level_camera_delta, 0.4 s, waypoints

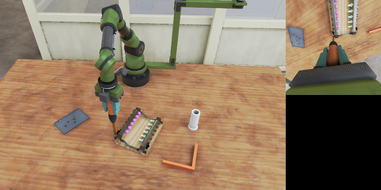R -125 664 643, 0 100 0, 92 0 -39, 32. Camera 884, 0 68 74, 100 0 0

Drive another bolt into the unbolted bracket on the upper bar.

R501509500500500500484
